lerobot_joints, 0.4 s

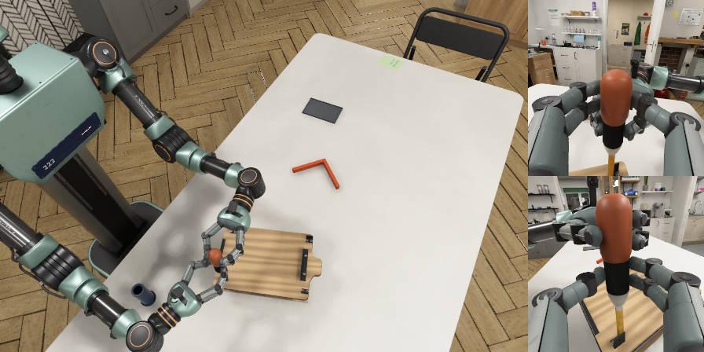R joints 36 5 59 93 -82 3, 645 -52 206, 19 98 -1, 98 -19 1, 23, tips 0 -19 143, 12 21 145, -12 21 145. L joints 38 -6 62 83 -79 10, 646 -44 251, 15 -99 -1, -99 -15 0, 26, tips 0 22 144, 12 -22 146, -12 -22 146. Torso joints 671. Base. Camera 949 -234 1088, -32 46 -83, 86 51 -5
{"right_j1.pos": 35.6, "right_j2.pos": 5.0, "right_j3.pos": 58.6, "right_j4.pos": 92.7, "right_j5.pos": -81.7, "right_j6.pos": 3.4, "right_grip.pos": 18, "right_thumb_x.pos": 0.0, "right_thumb_y.pos": -18.7, "right_thumb_z.pos": 142.8, "right_index_x.pos": 11.5, "right_index_y.pos": 21.0, "right_index_z.pos": 145.0, "right_middle_x.pos": -11.5, "right_middle_y.pos": 20.9, "right_middle_z.pos": 145.3, "left_j1.pos": 38.2, "left_j2.pos": -5.8, "left_j3.pos": 61.9, "left_j4.pos": 83.1, "left_j5.pos": -78.7, "left_j6.pos": 10.3, "left_grip.pos": 21, "left_thumb_x.pos": 0.0, "left_thumb_y.pos": 21.7, "left_thumb_z.pos": 144.4, "left_index_x.pos": 11.5, "left_index_y.pos": -21.6, "left_index_z.pos": 146.0, "left_middle_x.pos": -11.5, "left_middle_y.pos": -22.0, "left_middle_z.pos": 146.0, "t1.pos": 671.1, "forward.pos": 0.0, "left.pos": 0.0, "turn_left.pos": 0.0}

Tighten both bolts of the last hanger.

{"right_j1.pos": 35.6, "right_j2.pos": 5.0, "right_j3.pos": 58.7, "right_j4.pos": 92.7, "right_j5.pos": -81.6, "right_j6.pos": 3.5, "right_grip.pos": 6, "right_thumb_x.pos": 0.0, "right_thumb_y.pos": 7.3, "right_thumb_z.pos": 130.5, "right_index_x.pos": 11.5, "right_index_y.pos": -0.3, "right_index_z.pos": 137.3, "right_middle_x.pos": -11.5, "right_middle_y.pos": -3.2, "right_middle_z.pos": 135.3, "left_j1.pos": 38.2, "left_j2.pos": -5.9, "left_j3.pos": 62.0, "left_j4.pos": 83.2, "left_j5.pos": -78.6, "left_j6.pos": 10.3, "left_grip.pos": 27, "left_thumb_x.pos": 0.0, "left_thumb_y.pos": 26.7, "left_thumb_z.pos": 145.0, "left_index_x.pos": 11.5, "left_index_y.pos": -25.1, "left_index_z.pos": 146.1, "left_middle_x.pos": -11.5, "left_middle_y.pos": -25.5, "left_middle_z.pos": 146.1, "t1.pos": 671.3, "forward.pos": 0.0, "left.pos": 0.0, "turn_left.pos": 0.0}
